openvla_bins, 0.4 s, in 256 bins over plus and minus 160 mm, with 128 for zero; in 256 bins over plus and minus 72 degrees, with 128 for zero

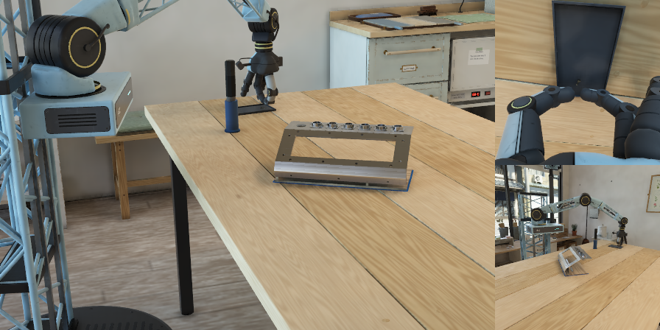R 60 -211 2475, 3 95 31, -37 -27 89, 8, tips 0 -17 158, 30 124 157, 0 15 160, -30 125 157. Camera 579, -3 -95 -31

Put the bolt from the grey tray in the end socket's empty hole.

143 119 132 128 128 128 15 128 128 128 128 128 128 128 128 128 128 128 128
